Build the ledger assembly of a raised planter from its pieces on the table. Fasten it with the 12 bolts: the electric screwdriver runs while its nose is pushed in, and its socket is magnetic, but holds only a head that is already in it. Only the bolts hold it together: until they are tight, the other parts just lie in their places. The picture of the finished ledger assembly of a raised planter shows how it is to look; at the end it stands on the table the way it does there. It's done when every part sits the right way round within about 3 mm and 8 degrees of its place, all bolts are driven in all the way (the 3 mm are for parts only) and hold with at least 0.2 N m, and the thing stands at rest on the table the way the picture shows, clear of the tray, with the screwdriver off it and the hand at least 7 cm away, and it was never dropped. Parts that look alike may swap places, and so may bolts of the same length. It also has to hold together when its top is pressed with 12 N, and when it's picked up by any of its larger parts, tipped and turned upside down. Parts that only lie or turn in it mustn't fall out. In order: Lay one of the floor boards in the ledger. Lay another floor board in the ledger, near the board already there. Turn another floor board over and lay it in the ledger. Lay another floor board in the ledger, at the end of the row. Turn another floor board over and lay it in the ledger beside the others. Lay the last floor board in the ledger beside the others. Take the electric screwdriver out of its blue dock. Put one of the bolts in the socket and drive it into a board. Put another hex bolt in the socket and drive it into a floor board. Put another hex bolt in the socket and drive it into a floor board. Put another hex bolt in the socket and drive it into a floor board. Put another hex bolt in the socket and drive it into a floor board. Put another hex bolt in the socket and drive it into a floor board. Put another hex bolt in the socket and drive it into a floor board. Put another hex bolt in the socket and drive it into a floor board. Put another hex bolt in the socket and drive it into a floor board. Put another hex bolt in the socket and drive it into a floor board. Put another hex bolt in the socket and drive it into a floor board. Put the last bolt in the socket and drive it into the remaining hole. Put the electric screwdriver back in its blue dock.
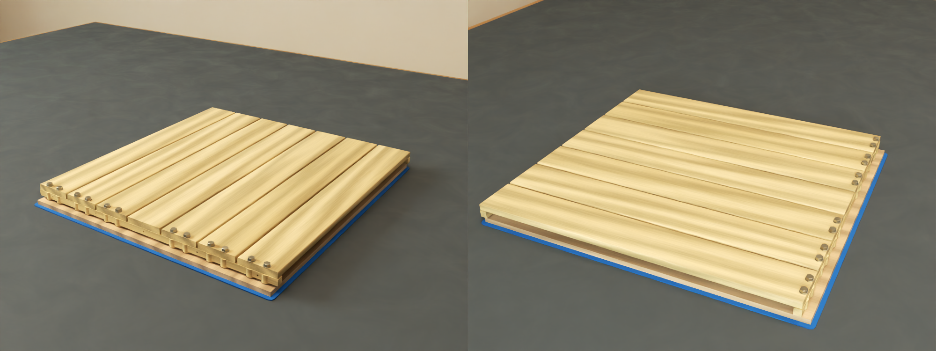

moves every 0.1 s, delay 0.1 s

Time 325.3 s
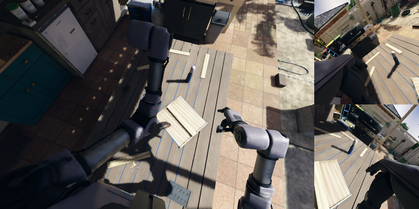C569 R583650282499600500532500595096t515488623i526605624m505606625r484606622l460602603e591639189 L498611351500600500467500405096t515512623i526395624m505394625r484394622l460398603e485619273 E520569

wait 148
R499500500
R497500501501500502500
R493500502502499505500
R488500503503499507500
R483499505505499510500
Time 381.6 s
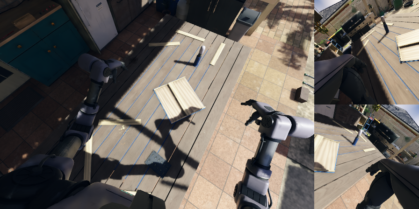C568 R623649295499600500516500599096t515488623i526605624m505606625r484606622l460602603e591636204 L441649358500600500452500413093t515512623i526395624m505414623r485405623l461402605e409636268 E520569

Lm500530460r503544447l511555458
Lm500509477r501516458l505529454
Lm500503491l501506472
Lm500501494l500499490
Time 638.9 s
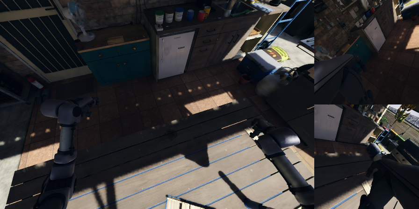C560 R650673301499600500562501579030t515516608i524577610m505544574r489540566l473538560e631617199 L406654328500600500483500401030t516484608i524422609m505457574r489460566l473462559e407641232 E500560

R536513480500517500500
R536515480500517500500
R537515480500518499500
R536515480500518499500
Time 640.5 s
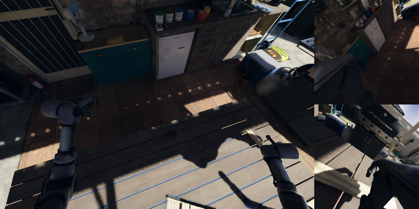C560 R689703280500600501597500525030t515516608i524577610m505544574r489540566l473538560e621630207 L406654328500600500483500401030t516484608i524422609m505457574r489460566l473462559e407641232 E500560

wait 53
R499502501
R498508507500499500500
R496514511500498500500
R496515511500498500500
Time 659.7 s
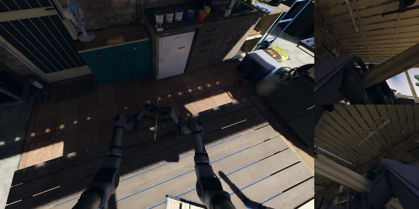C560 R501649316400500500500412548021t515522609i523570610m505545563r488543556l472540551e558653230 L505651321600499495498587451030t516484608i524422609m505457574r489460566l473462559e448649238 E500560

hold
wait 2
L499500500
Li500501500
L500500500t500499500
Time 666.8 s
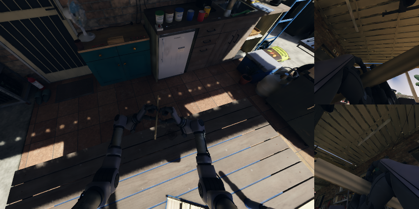C560 R508649316400502500498412548030t516515608i524577610m505543574r489540566l473538560e566653229 L505651321600499495498587451020t515477608i523429609m505455563r488457556l472459551e448649238 E500560

R540503498501500486500 L491500498500500503500
R539504497502500484500 L478501496501500509500
R536505496502500482500 L465502495502499514500
R535505497502500482500 L459503494502499516500
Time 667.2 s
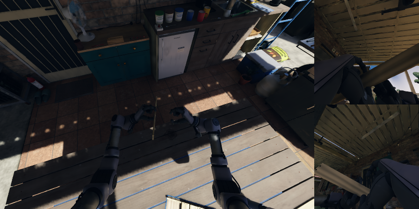C560 R523651315402521500481413546030t516515608i524577610m505543574r489540566l473538560e577651227 L501651320600506495493587451020t516477608i523429609m505455563r488457556l472459551e444650236 E500560

R534505498502501482500 L457503493502498517500
R534504498501502482500 L456502494502498518500t503481493
R534503498499503482500 L456503494501497518500
R533502500498504483500 L459505495499496516500
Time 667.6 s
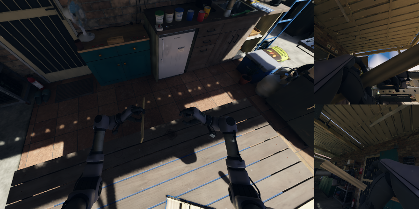C560 R539654314412548502458421545030t516515608i524577610m505543574r489540566l473538560e592647224 L482654317595532498471584454020t516477608i523429609m505455563r488457556l472459551e428650230 E500560

R533502502498506483500 L462506495497494516500
R532501502497507484500 L464507495495492515500
R530500503496508485500 L469508496494490513500
R530499506495510485500 L471507497493488511500
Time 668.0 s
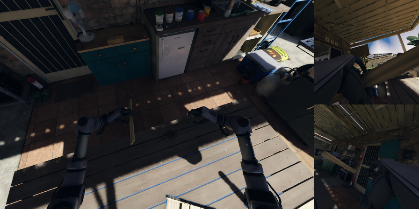C560 R556656315429570507443437553030t516515608i524577610m505543574r489540566l473538560e606641220 L462657315583556505456571445020t515477608i523429609m505455563r488457556l472459551e410646220 E500560

R528499507495510486500 L474507498491487509500
R525499506495511487500 L477508500491487508500
R524499506495512487500 L482508501491486507500
R524498508494513487500 L484507502490485505500
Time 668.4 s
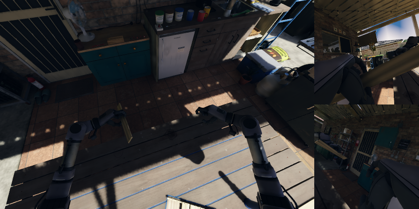C560 R568656318447584511441455567030t516515608i524577610m505543574r489540566l473538560e612637217 L451661315572568512459556428020t515477608i523429609m505455563r488457556l472459551e403644211 E500560

R522498508494512489500 L487507502490486504500
R521498509494513489500 L488506504491486503500t504481493
R521498509494513489500 L491506504491485502500
R521498509494513489500 L493507504490484502500
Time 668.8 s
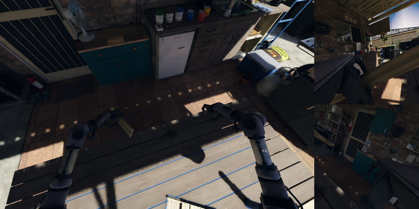C560 R578656321463592511447469579030t516515608i524577610m505543574r489540566l473538560e612636218 L445664316566573516472544415020t515477608i523429609m505455563r488457556l472459551e403645208 E500560

R521498509494514489500 L495506504490484502500
R521497509494514489500 L496506504491485501500
R520497509494513488500 L495507504491485501500
R520498509494513488500 L495506505490484500500
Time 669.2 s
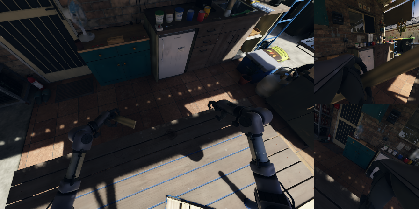C560 R588655325480598508461484591030t516515608i524577610m505543574r489540566l473538560e609638222 L442667318560577520492530405020t515477608i523429609m505455563r488457556l472459551e410649205 E500560

R520499509494513489500 L496505505490484500500
R518499509494512490500 L497506505491485501500
R512499506496508493500 L497507504491485501500
R504499503498503497500 L496507505490484501500
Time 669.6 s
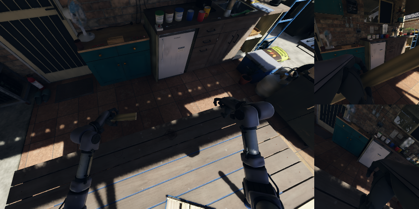C560 R597654328497600502478498598030t516515608i524577610m505543574r489540566l473538560e601640231 L440669320555580522515517403020t515477608i523429609m505455563r488457556l472459551e421653206 E500560

R500501500 L497507505490485500500
L497507505490485500500
L496506505490485501500
L497506505490485501500
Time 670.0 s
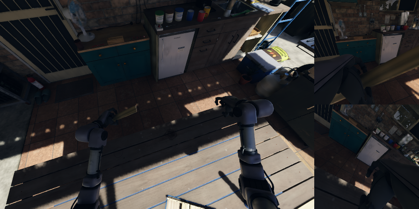C560 R599654329499600500481500598030t516515608i524577610m505543574r489540566l473538560e599641233 L438672322550584523538502407020t515477608i523429609m505455563r488457556l472459551e432655210 E500560

L497507505490485501500
L496507505490484501500
L496506505490485501500
L497506505490485501500
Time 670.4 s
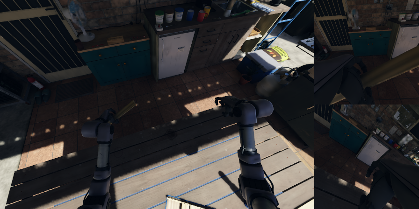C560 R599654329499600500481500598030t516515608i524577610m505543574r489540566l473538560e599641233 L435675324544587521559490420020t515477608i523429609m505455563r488457556l472459551e441656217 E500560

L496506505490485501500
L496506505490485500500
L496505505491485500500
L495506505490484501500
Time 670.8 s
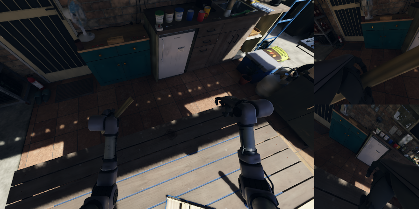C560 R599654329499600500481500598030t516515608i524577610m505543574r489540566l473538560e599641233 L433678326540590518575479437020t515477608i523429609m505455563r488457556l472459551e447654225 E500560

L495506505490485501500
L496506505491485500500
L495506505490485501500
L495506505490485501500
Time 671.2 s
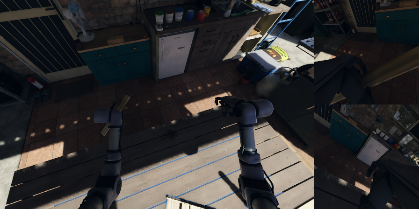C560 R598654329499600500481500598030t516515608i524577610m505543574r489540566l473538560e599641233 L431681328535593513589471464020t515477608i523429609m505455563r488457556l472459551e451650236 E500560

L496506505491485500500
L495506505490485500500
L495506505490485500500
L495505505491485501500
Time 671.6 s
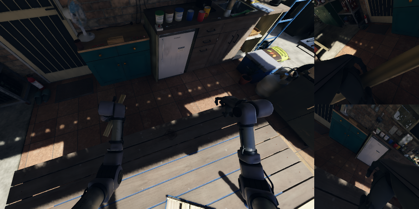C560 R599654329499600500481500598030t516515608i524577610m505543574r489540566l473538560e599641233 L429684330533594507594468487020t515477608i523429609m505455563r488457556l472459551e451646244 E500560

L495506505491485501500
L495506505491485500500t504481493
L496503504493489500500
L498501502
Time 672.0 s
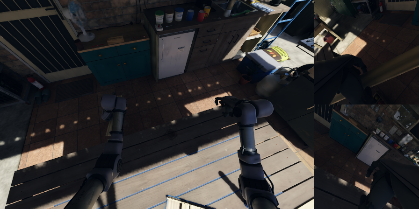C560 R599654329499600500481500598030t516515608i524577610m505543574r489540566l473538560e599641233 L427687332532595502594468513020t515477608i523429609m505455563r488457556l472459551e450640254 E500560

hold
hold
hold
hold
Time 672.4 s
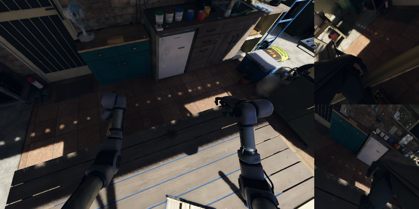C560 R599654329499600500481500598030t516515608i524577610m505543574r489540566l473538560e599641233 L426687332531595500593469518020t516477608i523429609m505455563r488457556l472459551e450638256 E500560

B497499499
B492496498
B486493497
B480490497
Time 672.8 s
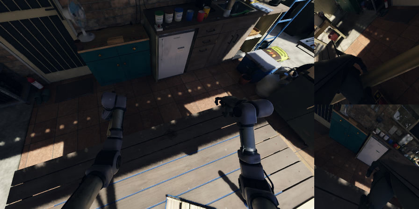C560 R597653329499600500480500598030t516515608i524577610m505543574r489540566l473538560e599639233 L425685331531595501593469518020t516477608i523429609m505455563r488457556l472459551e449637254 E500560

B475488496
B470486494
B465484493
B461482492
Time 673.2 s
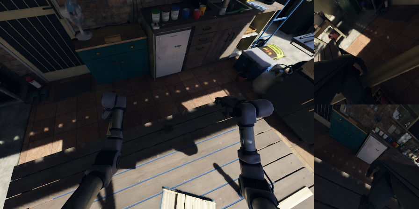C560 R599651328499600500482500598030t516515608i524577610m505543574r489540566l473538560e598637231 L426683333531595500594469516020t516477608i523429609m505455563r488457556l472459551e449635256 E500560

B457479491
B452477490
B449476490
B446475490
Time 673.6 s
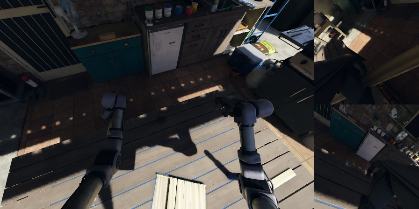C560 R601655321499600500483500599030t516515608i524577610m505543574r489540566l473538560e601642221 L429688328531595500594469515020t516477608i523429609m505455563r488457556l472459551e452639249 E500560

B442473489
B440472488
B439471488
B436470487
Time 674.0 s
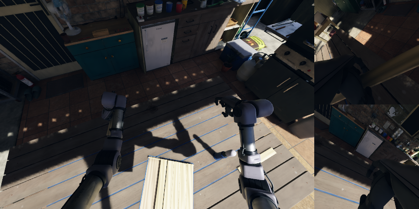C560 R600651326499600500482500598030t516515608i524577610m505543574r489540566l473538560e600637230 L428684330531595500594469517020t516477608i523429609m505455563r488457556l472459551e450635254 E500560

B435470487
B435470487
B435470487
B435470487
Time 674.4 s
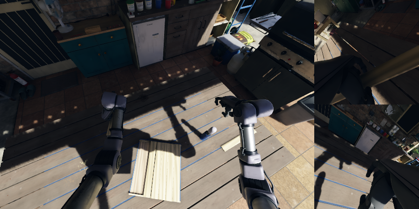C560 R598654327499600500481500598030t516515608i524577610m505543574r489540566l473538560e599640231 L426687331531595500593469517020t516477608i523429609m505455563r488457556l472459551e449638254 E500560

B435469488
B436470488
B438471488
B442472488
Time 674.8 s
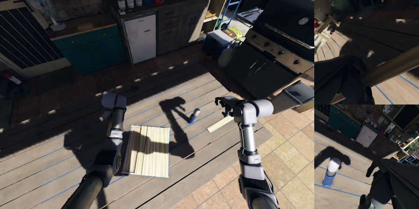C560 R596652326499600500482500598030t516515608i524577610m505543574r489540566l473538560e596638230 L424685331531595500594469517020t516477608i523429609m505455563r488457556l472459551e446636255 E500560

B442472488
B446475489
B449476490
B453478491
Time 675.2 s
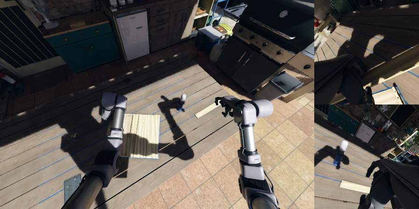C560 R603652327499600500481500598030t516515608i524577610m505543574r489540566l473538560e603638231 L431685331531595500594469517020t516477608i523429609m505455563r488457556l472459551e454636255 E500560

B457480492
B462482492
B466484493
B471486494
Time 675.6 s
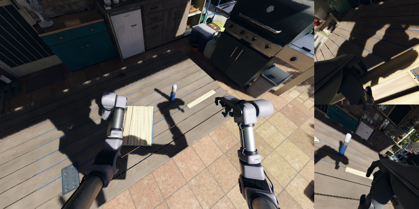C560 R597654327499600500481500598030t516515608i524577610m505543574r489540566l473538560e597640231 L424687331531595500594469517020t516477608i523429609m505455563r488457556l472459551e448638255 E500560

B476488495
B481491496
B486494498
B491496499
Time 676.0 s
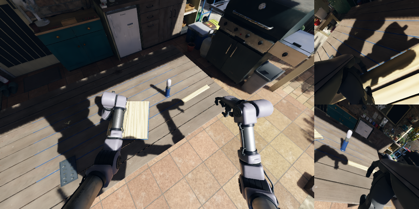C560 R596652328499600500482500598030t516515608i524577610m505543574r489540566l473538560e596639231 L423685332531595500594469517020t516477608i523429609m505455563r488457556l472459551e447636255 E500560

hold
hold
hold
hold
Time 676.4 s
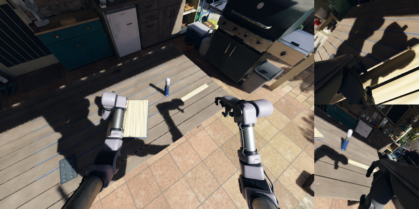C560 R597653331499600500481500598030t516515608i524577610m505543574r489540566l473538560e597639235 L425685335531595500594469517020t516477608i523429609m505455563r488457556l472459551e448637258 E500560

hold
hold
hold
hold
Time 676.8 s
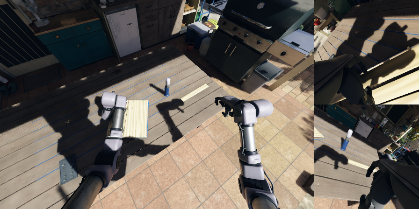C560 R597653331499600500481500598030t516515608i524577610m505543574r489540566l473538560e597639235 L425685335531595500594469517020t516477608i523429609m505455563r488457556l472459551e448637258 E500560

hold
hold
hold
L500506501
L501518502
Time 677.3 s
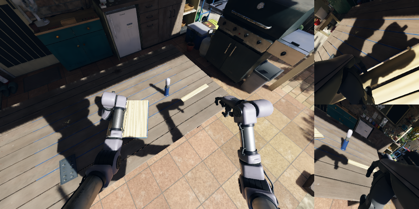C560 R597653331499600500481500598030t516515608i524577610m505543574r489540566l473538560e597639235 L425686335531595500594469517020t516477608i523429609m505455563r488457556l472459551e448637258 E500560

L502526502
L502527501
L500521501
hold
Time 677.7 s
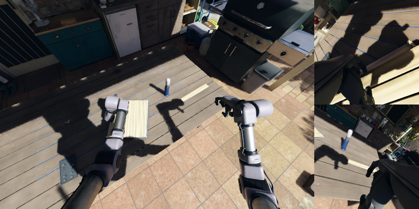C560 R597653331499600500481500598030t516515608i524577610m505543574r489540566l473538560e597639235 L425697336532595500594469517020t516477608i523429609m505455563r488457556l472459551e448636259 E500560

L500501500
hold
hold
hold
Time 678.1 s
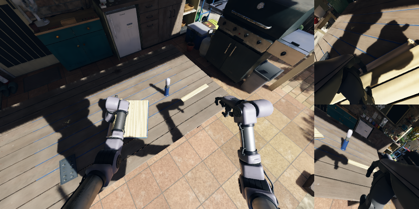C560 R597653331499600500481500598030t516515608i524577610m505543574r489540566l473538560e597639235 L425698335531595500594469517020t516477608i523429609m505455563r488457556l472459551e448636259 E500560

hold
hold
hold
hold
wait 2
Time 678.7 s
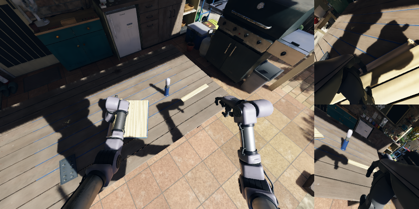C560 R597653331499600500481500598030t516515608i524577610m505543574r489540566l473538560e597639235 L425698335531595500594469517020t516477608i523429609m505455563r488457556l472459551e448636259 E500560

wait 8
Lt503481493
hold
hold
hold
hold
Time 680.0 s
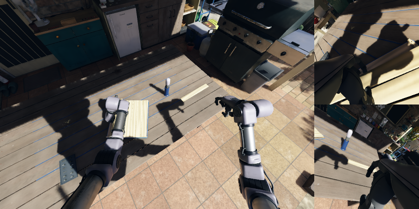C560 R597653331499600500481500598030t516515608i524577610m505543574r489540566l473538560e597639235 L425698335531595500594469517020t515477608i523429609m505455563r488457556l472459551e448636259 E500560

hold
hold
hold
hold
hold
Lt504481493
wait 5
L499505502501500502500
L498512504502501504500
L499514503502501504500
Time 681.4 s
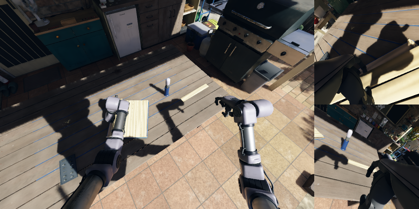C560 R597653331499600500481500598030t516515608i524577610m505543574r489540566l473538560e597639235 L425699336530595501594470517020t515477608i523429609m505455563r488457556l472459551e448636259 E500560

L499513502502501502500
L499508501
L499503501
hold
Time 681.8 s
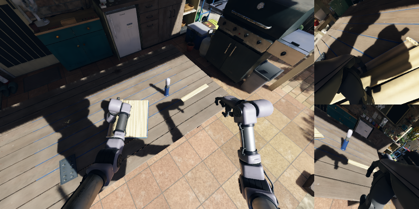C560 R597653331499600500481500598030t516515608i524577610m505543574r489540566l473538560e597639235 L424704337527596503595473515020t515477608i523429609m505455563r488457556l472459551e449636260 E500560

hold
hold
hold
L500502500
L499504500
